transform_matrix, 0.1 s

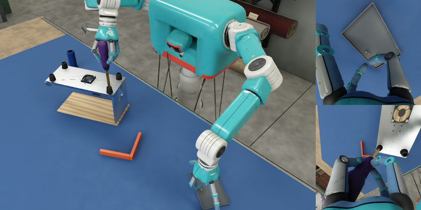R 538 11 310, 33 21 -92, -92 27 -27, 23, tips 0 -22 120, 16 0 118, 0 14 118, -20 0 120. L 546 512 45, -1 0 -100, -91 41 0, 7, tips 0 10 112, 96 0 108, 0 -10 111, -96 0 109. Base. Camera 1054 800 910, -53 -53 -66, -71 70 1
right matrix: -0.192 -0.923 0.333 0.538 -0.939 0.271 0.212 0.011 -0.286 -0.272 -0.919 0.310; gripper: 0.023; thumb: 0.000 -0.022 0.120; index: 0.016 0.000 0.118; middle: 0.000 0.014 0.118; ring: -0.020 0.000 0.120
left matrix: -0.411 -0.912 -0.005 0.546 -0.912 0.411 -0.003 0.512 0.005 0.003 -1.000 0.045; gripper: 0.007; thumb: 0.000 0.010 0.112; index: 0.096 0.000 0.108; middle: 0.000 -0.010 0.111; ring: -0.096 0.000 0.109
base: 0.000 0.000 0.000

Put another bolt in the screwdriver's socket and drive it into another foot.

right matrix: -0.191 -0.923 0.333 0.538 -0.939 0.271 0.213 0.011 -0.287 -0.272 -0.918 0.314; gripper: 0.008; thumb: 0.000 0.004 0.103; index: -0.005 -0.011 0.105; middle: -0.003 0.002 0.112; ring: 0.010 -0.010 0.099
left ring: -0.096 0.000 0.108
